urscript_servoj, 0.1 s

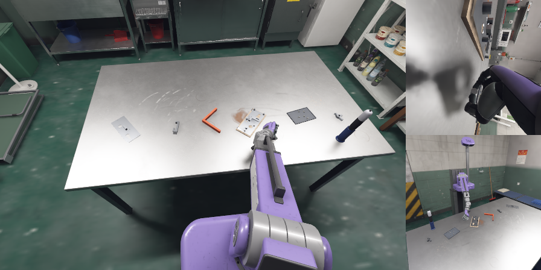R joints 20 59 71 -89 -22 37, 609 -315 6, 0 -79 -61, 100 0 1, 0, tips 18 35 104, 19 60 104, 6 34 78, -8 30 71, -17 31 64. Torso joints 685. Base. Head -6 55. Camera 28 163 894, 57 -6 -82, -10 -99 0
servoj([0.3512, 1.0285, 0.071, -1.5609, -0.3845, 0.6543])
rq_move(255)
set_thumb([0.018, 0.035, 0.104])
set_index([0.019, 0.060, 0.104])
set_middle([0.006, 0.034, 0.078])
set_ring([-0.008, 0.030, 0.071])
set_little([-0.017, 0.031, 0.064])
set_torso([0.685])
set_base([0.000, 0.000, 0.0000])
set_head([-0.1033, 0.9604])

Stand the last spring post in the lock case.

servoj([0.3754, 1.0743, 0.070, -1.1697, -0.3661, 0.4039])
set_thumb([0.018, 0.035, 0.103])
set_index([0.019, 0.058, 0.103])
set_middle([0.006, 0.034, 0.079])
set_ring([-0.009, 0.030, 0.070])
set_little([-0.017, 0.031, 0.065])
